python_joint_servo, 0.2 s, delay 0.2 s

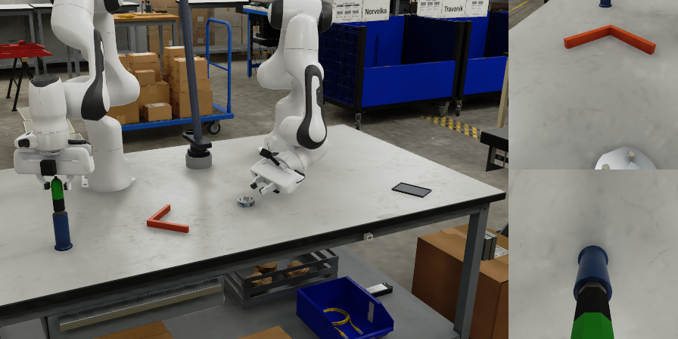R joints 6 1 -35 142 1 37 -180, 475 -585 183, 0 0 -100, 48 88 0, 42. L joints 21 28 6 139 117 58 11, 442 33 60, 11 -91 -40, -99 -12 0, 40. Camera 1992 -767 749, -84 42 -34, 45 89 1
right.servo_j([0.111, 0.020, -0.606, 2.483, 0.021, 0.644, -3.149])
right.gripper.move(0.042)
left.servo_j([0.359, 0.482, 0.107, 2.429, 2.045, 1.007, 0.200])
left.gripper.move(0.040)

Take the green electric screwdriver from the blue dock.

right.servo_j([0.111, 0.020, -0.606, 2.483, 0.021, 0.643, -3.149])
right.gripper.move(0.002)
